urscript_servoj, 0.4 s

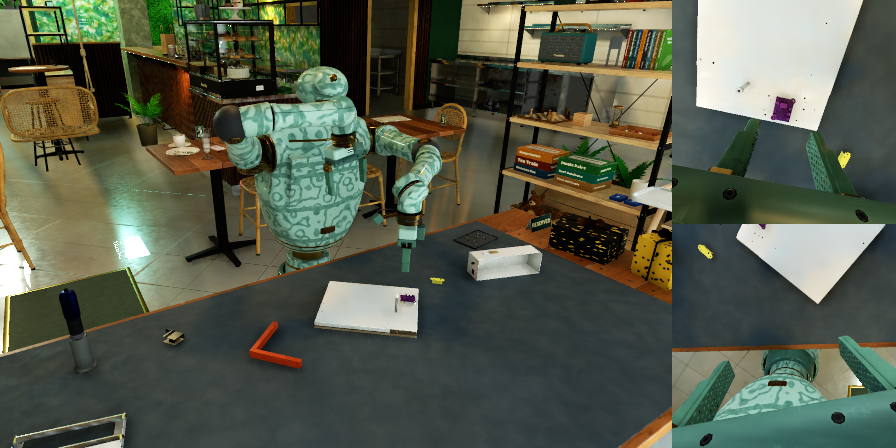R joints 135 31 -95 114 -87 100 -138, 395 -71 1080, -3 12 -99, 14 -98 -12, 110. L joints 105 -1 -99 55 130 -102 135, 595 -8 900, -1 0 -100, -75 66 0, 50. Torso joints 243. Base. Camera 1487 -775 1505, -79 48 -39, 52 85 0
servoj([2.3634, 0.5418, -1.6667, 1.9820, -1.5188, 1.7518, -2.4100]) # right
rq_move(0) # right
servoj([1.8368, -0.0097, -1.7327, 0.9594, 2.2663, -1.7748, 2.3517]) # left
rq_move(138) # left
set_torso([0.243])
set_base([0.000, 0.000, 0.0000])

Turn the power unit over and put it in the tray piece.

servoj([2.3114, 0.5217, -1.7484, 2.0353, -1.2888, 1.3052, -2.4194]) # right
servoj([1.8295, -0.0132, -1.7337, 0.9501, 2.2623, -1.7715, 2.3449]) # left
set_torso([0.245])
